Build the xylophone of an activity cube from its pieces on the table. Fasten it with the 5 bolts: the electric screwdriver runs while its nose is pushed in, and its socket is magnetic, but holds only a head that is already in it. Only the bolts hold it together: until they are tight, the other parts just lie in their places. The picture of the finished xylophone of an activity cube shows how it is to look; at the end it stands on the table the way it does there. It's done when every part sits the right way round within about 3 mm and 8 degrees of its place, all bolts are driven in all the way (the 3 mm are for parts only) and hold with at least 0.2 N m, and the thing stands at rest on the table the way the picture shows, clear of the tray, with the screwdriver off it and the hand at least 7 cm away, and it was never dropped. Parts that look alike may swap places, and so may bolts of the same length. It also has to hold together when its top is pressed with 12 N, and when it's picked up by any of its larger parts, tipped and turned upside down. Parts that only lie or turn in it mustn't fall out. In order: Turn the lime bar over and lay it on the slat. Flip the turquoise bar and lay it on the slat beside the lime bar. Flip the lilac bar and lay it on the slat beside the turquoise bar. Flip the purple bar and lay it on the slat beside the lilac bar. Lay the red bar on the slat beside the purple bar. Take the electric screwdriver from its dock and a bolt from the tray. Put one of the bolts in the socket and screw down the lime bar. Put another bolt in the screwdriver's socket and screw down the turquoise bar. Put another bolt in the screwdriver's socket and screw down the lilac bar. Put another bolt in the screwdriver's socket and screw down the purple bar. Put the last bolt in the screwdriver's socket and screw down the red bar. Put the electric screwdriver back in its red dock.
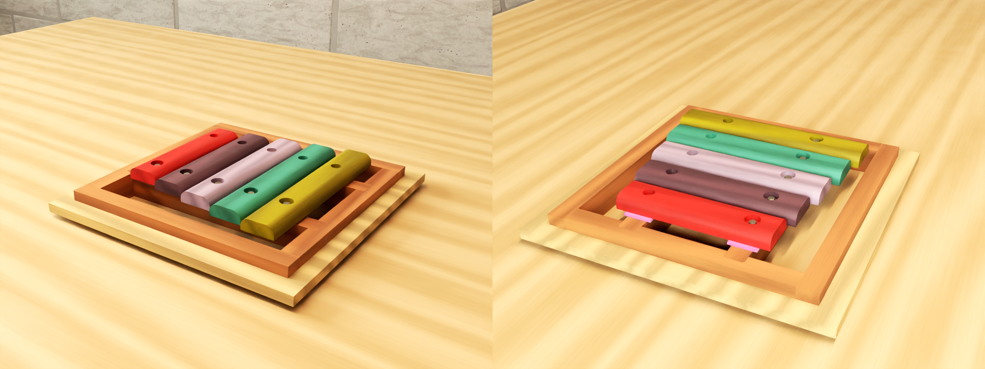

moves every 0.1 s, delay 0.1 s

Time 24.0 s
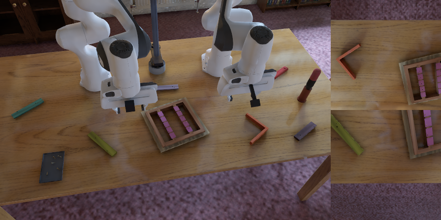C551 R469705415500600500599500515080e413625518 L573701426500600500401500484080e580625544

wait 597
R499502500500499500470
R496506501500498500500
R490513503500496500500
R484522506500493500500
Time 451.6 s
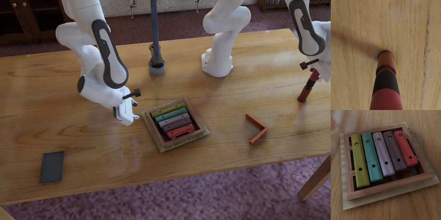C551 R469750452570570511515500401060e412624519 L687743501500600500484500599060e601626547

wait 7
L500499500
L500497500
L500492500
L500482500
L500471500
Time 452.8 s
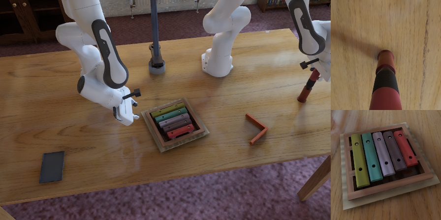C551 R469750452570570511515500401060e412624519 L687742502500600500484500599060e601626548

L501463499
L500465499
L500474500
L500485501
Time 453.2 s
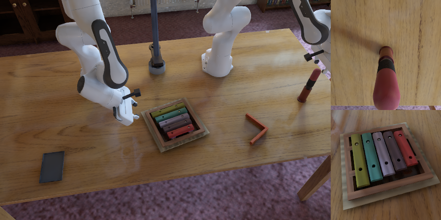C551 R469750452570570511515500401060e412624519 L687728501500600500484500599060e597624558

L500493500
hold
hold
hold
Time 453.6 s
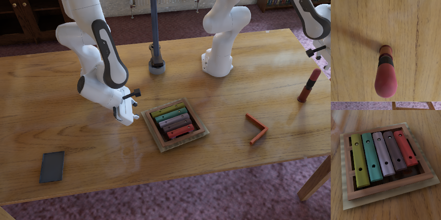C551 R469750452570570511515500401060e412624519 L687724501500600500484500599060e596623560

hold
hold
hold
hold
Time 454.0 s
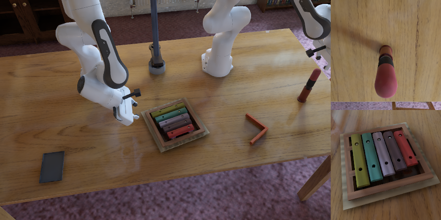C551 R469750452570570511515500401060e412624519 L687724501500600500484500599060e596623560

hold
hold
hold
hold
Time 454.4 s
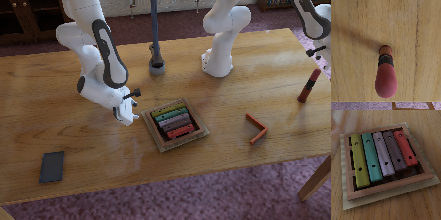C551 R469750452570570511515500401060e412624519 L687724501500600500484500599060e596623560

done
